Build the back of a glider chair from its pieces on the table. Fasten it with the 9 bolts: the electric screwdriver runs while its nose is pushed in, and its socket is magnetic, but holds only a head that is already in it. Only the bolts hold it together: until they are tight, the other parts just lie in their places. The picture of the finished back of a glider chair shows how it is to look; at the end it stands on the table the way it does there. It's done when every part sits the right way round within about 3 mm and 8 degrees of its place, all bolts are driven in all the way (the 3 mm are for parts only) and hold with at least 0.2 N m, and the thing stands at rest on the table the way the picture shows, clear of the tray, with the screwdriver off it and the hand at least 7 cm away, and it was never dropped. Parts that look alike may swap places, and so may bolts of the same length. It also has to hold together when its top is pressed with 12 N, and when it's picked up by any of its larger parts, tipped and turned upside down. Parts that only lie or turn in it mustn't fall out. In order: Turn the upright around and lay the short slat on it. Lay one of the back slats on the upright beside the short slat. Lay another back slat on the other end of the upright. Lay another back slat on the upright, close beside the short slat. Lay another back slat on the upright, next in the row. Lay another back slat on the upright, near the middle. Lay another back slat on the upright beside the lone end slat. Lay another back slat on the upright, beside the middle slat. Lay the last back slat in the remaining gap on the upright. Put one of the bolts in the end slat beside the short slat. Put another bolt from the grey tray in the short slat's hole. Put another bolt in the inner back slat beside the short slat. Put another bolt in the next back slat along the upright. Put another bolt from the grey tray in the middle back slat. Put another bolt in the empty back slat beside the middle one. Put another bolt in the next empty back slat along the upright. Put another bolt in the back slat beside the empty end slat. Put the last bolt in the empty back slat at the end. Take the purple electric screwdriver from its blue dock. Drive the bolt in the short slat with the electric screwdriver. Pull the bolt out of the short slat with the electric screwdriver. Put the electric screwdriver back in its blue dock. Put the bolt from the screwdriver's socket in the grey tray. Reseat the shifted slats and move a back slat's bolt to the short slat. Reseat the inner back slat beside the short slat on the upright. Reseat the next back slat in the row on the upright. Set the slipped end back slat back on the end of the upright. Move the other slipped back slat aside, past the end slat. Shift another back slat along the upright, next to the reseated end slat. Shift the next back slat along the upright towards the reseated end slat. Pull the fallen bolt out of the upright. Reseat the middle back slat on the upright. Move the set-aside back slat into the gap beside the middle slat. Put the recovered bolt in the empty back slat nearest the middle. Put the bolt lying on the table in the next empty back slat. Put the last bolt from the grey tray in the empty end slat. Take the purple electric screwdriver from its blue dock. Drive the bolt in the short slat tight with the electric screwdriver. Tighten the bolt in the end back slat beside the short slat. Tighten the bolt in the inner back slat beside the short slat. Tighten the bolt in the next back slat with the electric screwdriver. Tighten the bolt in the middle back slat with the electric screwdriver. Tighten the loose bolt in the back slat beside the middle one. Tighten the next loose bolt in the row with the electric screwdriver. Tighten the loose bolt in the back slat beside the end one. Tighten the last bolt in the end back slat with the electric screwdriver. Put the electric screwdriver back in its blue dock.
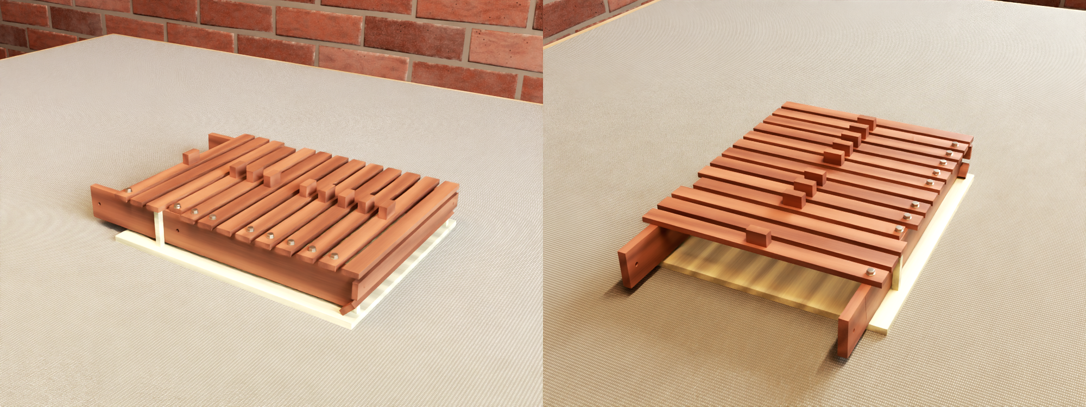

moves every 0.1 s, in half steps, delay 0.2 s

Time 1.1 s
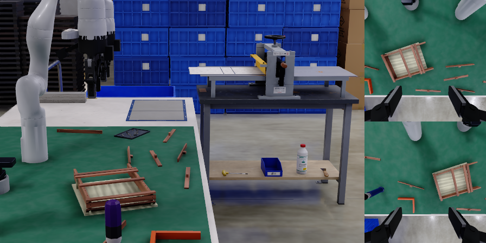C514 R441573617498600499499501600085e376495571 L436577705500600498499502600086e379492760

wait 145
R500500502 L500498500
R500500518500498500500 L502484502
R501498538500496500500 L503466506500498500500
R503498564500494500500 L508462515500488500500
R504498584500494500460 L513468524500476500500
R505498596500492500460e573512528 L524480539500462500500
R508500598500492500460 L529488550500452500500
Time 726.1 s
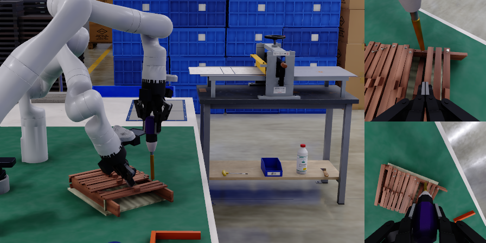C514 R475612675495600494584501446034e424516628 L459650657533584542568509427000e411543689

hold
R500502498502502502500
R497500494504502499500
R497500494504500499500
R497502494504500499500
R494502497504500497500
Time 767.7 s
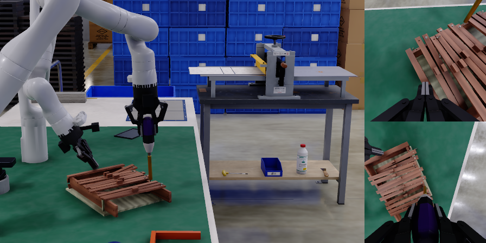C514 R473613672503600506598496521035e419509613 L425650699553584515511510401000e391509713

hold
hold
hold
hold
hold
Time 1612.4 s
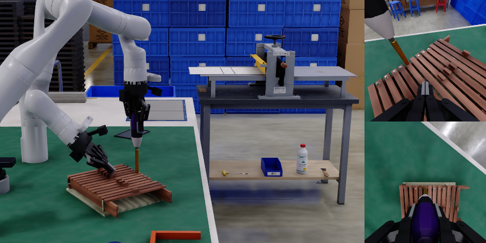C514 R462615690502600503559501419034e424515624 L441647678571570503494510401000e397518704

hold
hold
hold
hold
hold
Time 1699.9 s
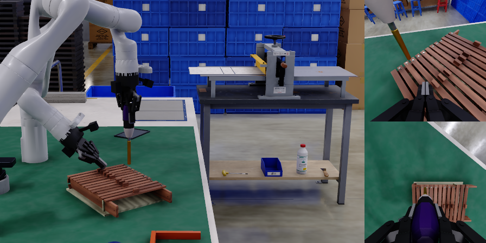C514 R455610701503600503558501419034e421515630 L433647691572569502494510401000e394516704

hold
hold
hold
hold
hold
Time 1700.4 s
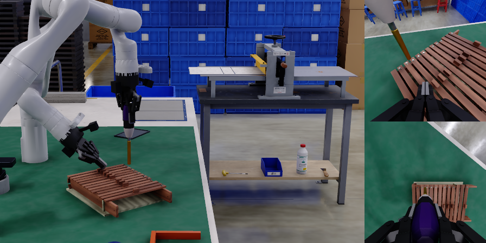C514 R455610701503600503558501419034e421515630 L433647691572569502494510401000e394516704

hold
hold
hold
hold
hold
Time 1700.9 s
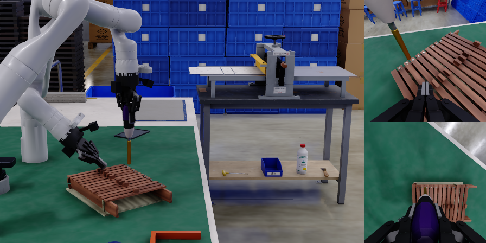C514 R455610701503600503558501419034e421515630 L433647691572569502494510401000e394516704

hold
hold
hold
hold
R496498503
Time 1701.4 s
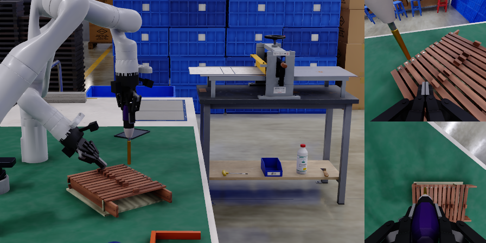C514 R455610701503600503558501419034e421515630 L433647691572569502494510401000e394516704

R493500509
R492502513
R493504511
R497504506
R497502505
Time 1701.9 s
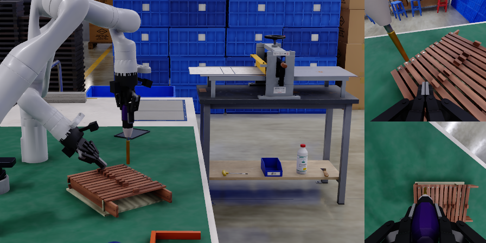C514 R454610702503600503559501419034e421515632 L433647691572569502494510401000e394516704

R498502502
R500502500
R500502500
R498502500
R500502500
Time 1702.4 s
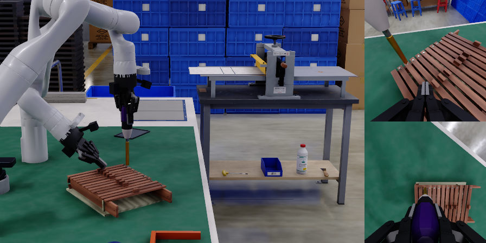C514 R453611703503600503558501419034e421516632 L433647691572569502494510401000e394516704

R500502500
hold
R500500500
hold
R500502498
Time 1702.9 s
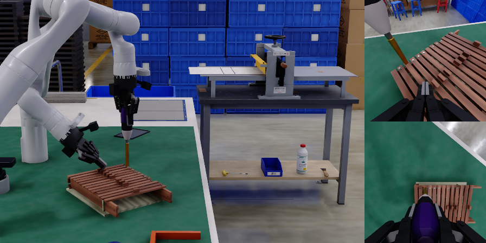C514 R453612703503600503558501419034e421516632 L433647691572569502494510401000e394516704

hold
R500504498
hold
hold
hold
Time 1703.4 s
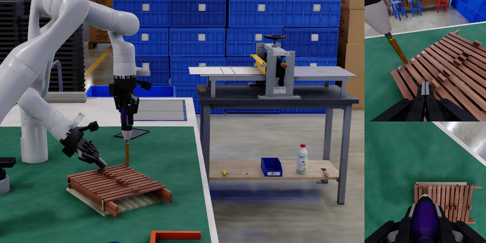C514 R453612703503600503558501419034e421516632 L433647691572569502494510401000e394516704

hold
hold
hold
hold
hold
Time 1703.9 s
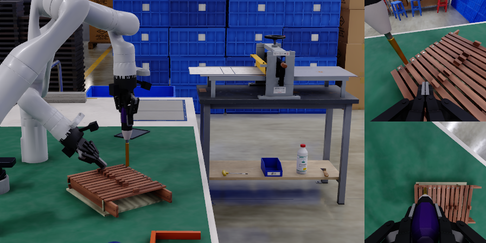C514 R453612703503600503558501419034e421516632 L433647691572569502494510401000e394516704

hold
hold
hold
hold
hold
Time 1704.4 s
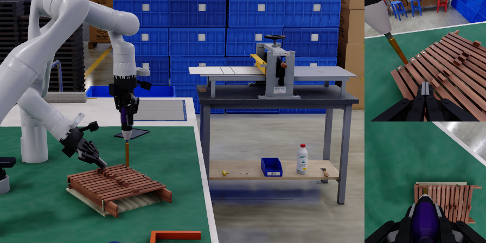C514 R453612703503600503558501419034e421516632 L433647691572569502494510401000e394516704

hold
hold
hold
hold
hold
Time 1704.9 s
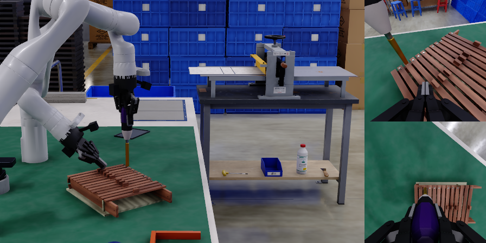C514 R453612703503600503558501419034e421516632 L433647691572569502494510401000e394516704

hold
hold
hold
hold
hold
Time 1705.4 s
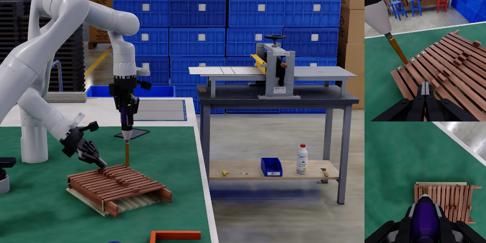C514 R453612703503600503558501419034e421516632 L433647691572569502494510401000e394516704

hold
hold
hold
hold
hold
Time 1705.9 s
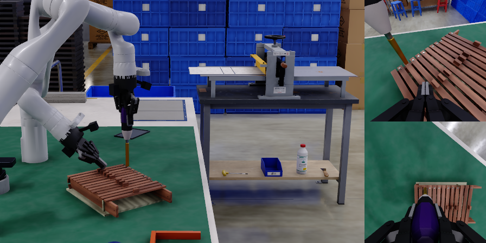C514 R453612703503600503558501419034e421516632 L433647691572569502494510401000e394516704

hold
hold
hold
hold
hold
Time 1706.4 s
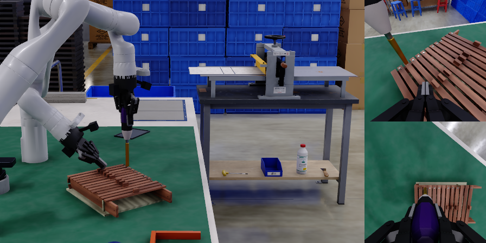C514 R453612703503600503558501419034e421516632 L433647690572569502494510401000e394516704

hold
hold
hold
hold
hold
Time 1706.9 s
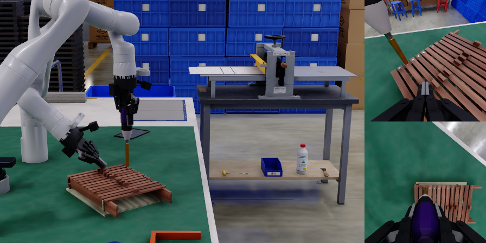C514 R453612703503600503558501419034e421516632 L433647690572569502494510401000e394516704

hold
hold
hold
hold
hold
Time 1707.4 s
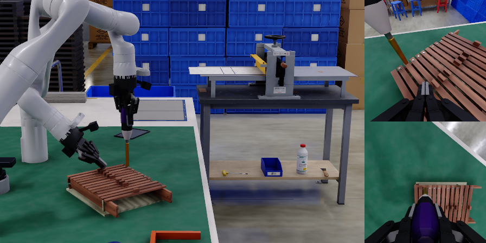C514 R453612703503600503558501419034e421516632 L433647690572569502494510401000e394516704

hold
hold
hold
hold
hold
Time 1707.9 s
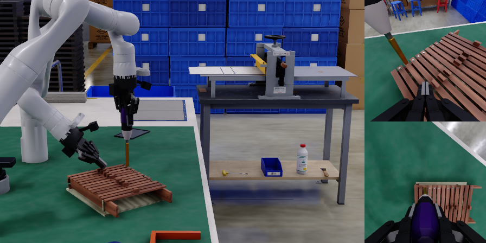C514 R453612703503600503558501419034e421516632 L433647690572569502494510401000e394516704

hold
hold
hold
hold
hold
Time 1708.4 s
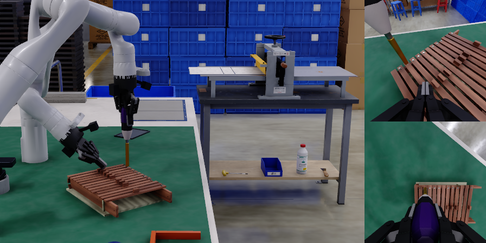C514 R453612703503600503558501419034e421516632 L433647690572569502494510401000e394516704

hold
hold
hold
hold
hold
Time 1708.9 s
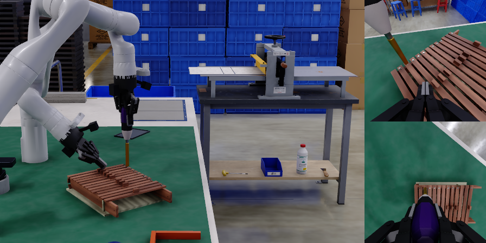C514 R453612703503600503558501419034e421516632 L433647690572569502494510401000e394516704

hold
hold
hold
hold
hold
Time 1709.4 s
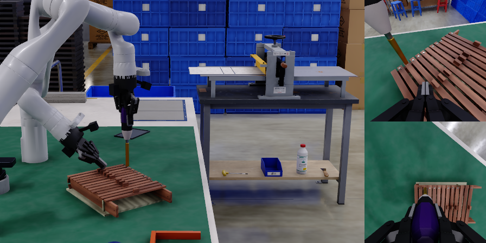C514 R453612703503600503558501419034e421516632 L433647690572569502494510401000e394516704

hold
hold
hold
R498506500
hold
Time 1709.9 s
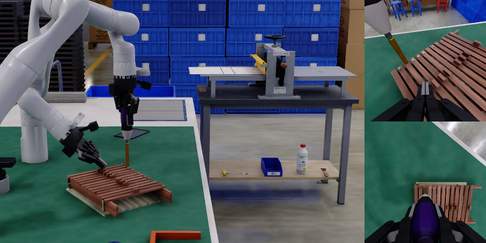C514 R453612703503600503558501419034e421516632 L433647690572569502494510401000e394516704

R500508500
hold
hold
R500508500
hold
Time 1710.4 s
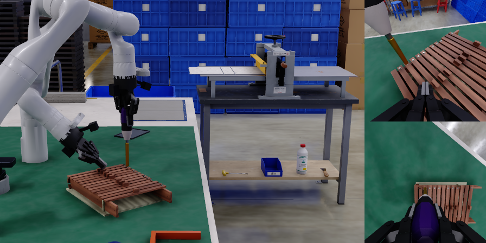C514 R453613703503600503558501419034e421516632 L433647690572569502494510401000e394516704

R500510500
R500510498
hold
R500508500
hold
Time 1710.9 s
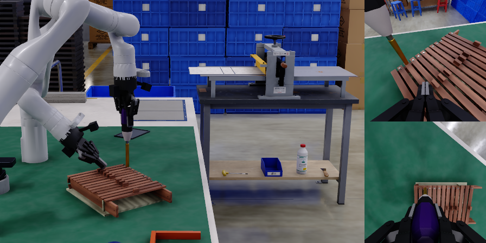C514 R453613703503600503558501419034e421516633 L433647690572569502494510401000e394516704

hold
R498508500
hold
hold
hold
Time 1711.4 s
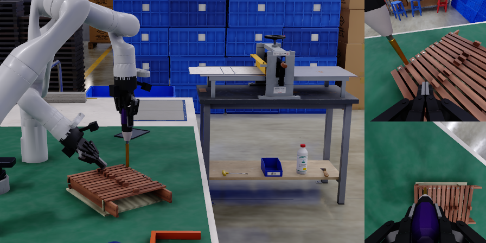C514 R453613703503600503558501419034e421516633 L433647690572569502494510401000e394516704

hold
hold
hold
hold
hold
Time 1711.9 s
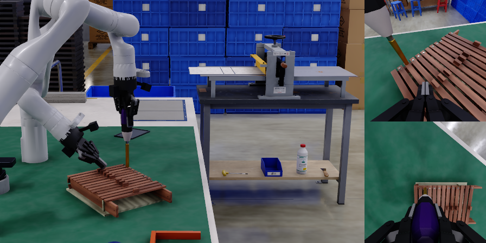C514 R453614703503600503558501419034e421516633 L433647690572569502494510401000e394516704

hold
hold
hold
hold
hold
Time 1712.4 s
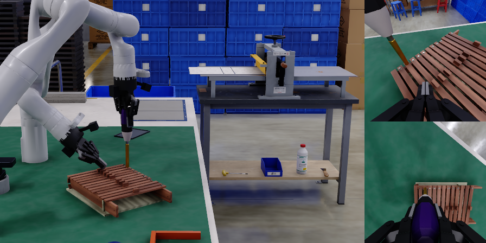C514 R453614703503600503558501419034e421516633 L433647690572569502494510401000e394516704

hold
hold
hold
hold
hold
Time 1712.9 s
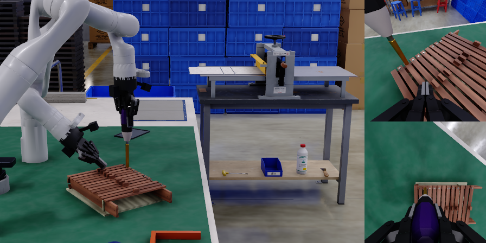C514 R453614703503600503558501419034e421516633 L433647690572569502494510401000e394516704

hold
hold
hold
hold
hold
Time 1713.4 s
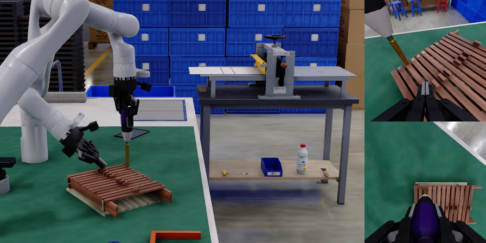C514 R453614703503600503558501419034e421516633 L433647690572569502494510401000e394516704

hold
hold
hold
hold
hold
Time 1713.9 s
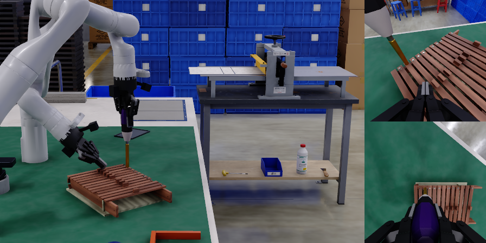C514 R453614703503600503558501419034e421516633 L433647690572569502494510401000e394516704

hold
hold
hold
hold
hold
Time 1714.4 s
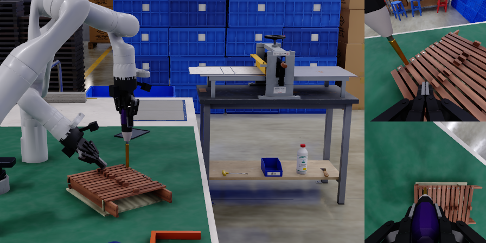C514 R453614703503600503558501419034e421516633 L433647690572569502494510401000e394516704

hold
hold
hold
hold
hold
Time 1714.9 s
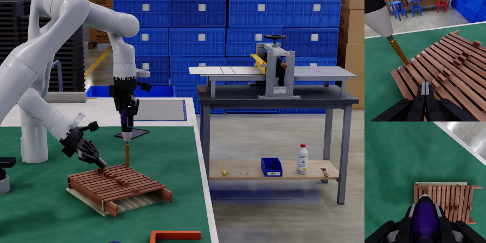C514 R453614703503600503558501419034e421516633 L433647690572569502494510401000e394516704

hold
hold
hold
hold
hold
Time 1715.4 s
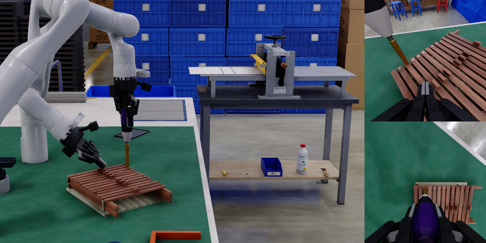C514 R453614703503600503558501419034e421516633 L433647690572569502494510401000e394516704

hold
hold
hold
hold
hold
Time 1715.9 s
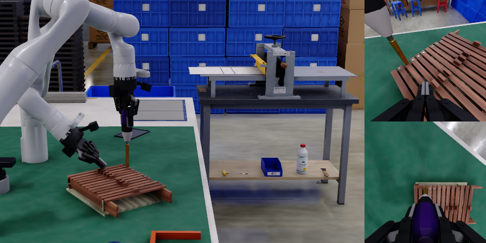C514 R453614703503600503558501419034e421516633 L433647690572569502494510401000e394516704

hold
hold
hold
hold
hold
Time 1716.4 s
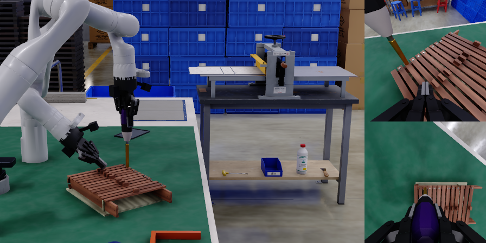C514 R453614703503600503558501419034e421516633 L433647690572569502494510401000e394516704

hold
hold
hold
hold
hold
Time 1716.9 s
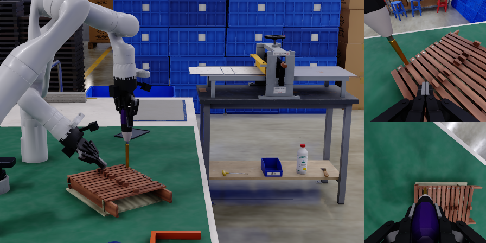C514 R453614703503600503558501419034e421516633 L433647690572569502494510401000e394516704

hold
hold
hold
hold
hold
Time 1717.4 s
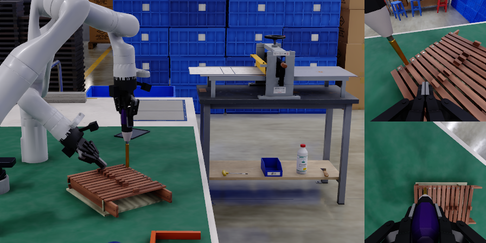C514 R453614703503600503558501419034e421516633 L433647690572569502494510401000e394516704

hold
hold
R500508498 L498506500
L498504500
R502508500
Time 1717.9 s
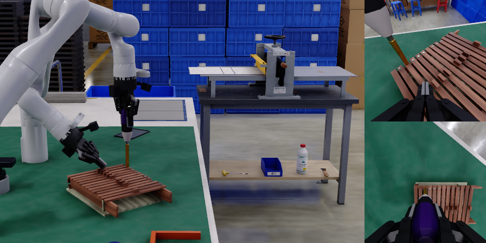C514 R453614703503600503558501419034e421516633 L433647690572569502494510401000e394516704

hold
hold
R500508500 L500504502
hold
R500508500
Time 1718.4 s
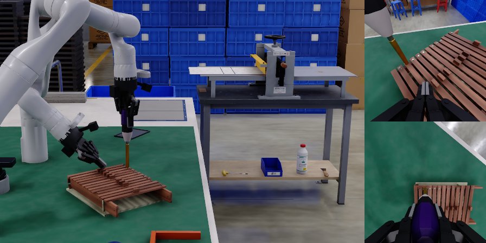C514 R453614703502600503558501419034e422516633 L432647690572570502494510401000e394516704

hold
R500508498
hold
R502508500
R502508500
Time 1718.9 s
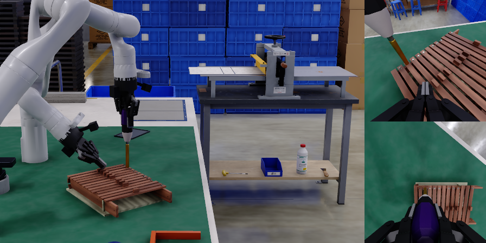C514 R453614703502600503558501419034e422516633 L432647690571570502494510401000e394516705

hold
hold
R500508500500500500500
R500510500
hold
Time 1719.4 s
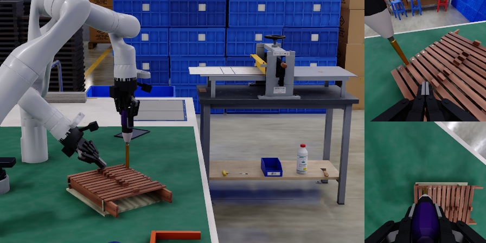C514 R453614703502600503559501419034e422516633 L432647690571570502494510401000e394516705

R500512500
hold
hold
hold
hold
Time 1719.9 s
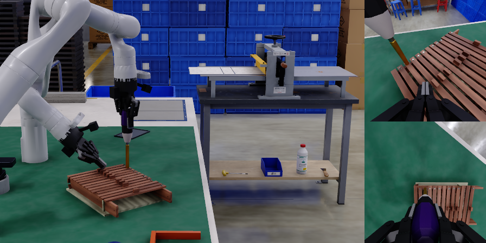C514 R453615703502600503559501419034e422516633 L432647690571570502494510401000e394516705

hold
hold
hold
hold
hold
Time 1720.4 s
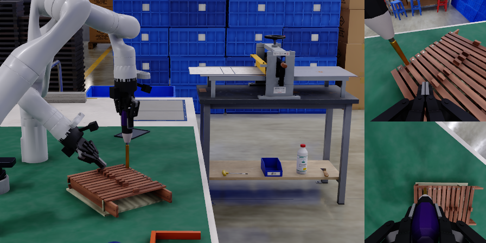C514 R453615703502600503559501419034e422516633 L432647690571570502493510401000e394516705

hold
hold
hold
hold
hold
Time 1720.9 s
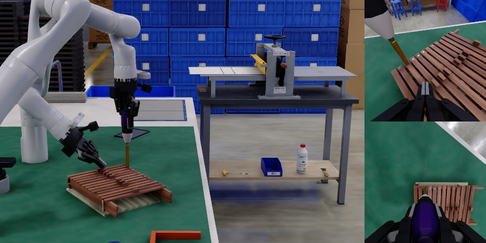C514 R453615703502600503559501419034e422516633 L432647690571570502493510401000e394516705

hold
hold
hold
hold
hold
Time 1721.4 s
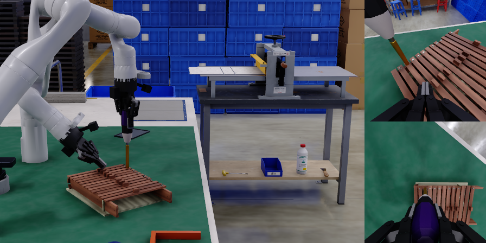C514 R453615703502600503559501419034e422516633 L432647690571570502493510401000e394516705

hold
hold
hold
hold
hold
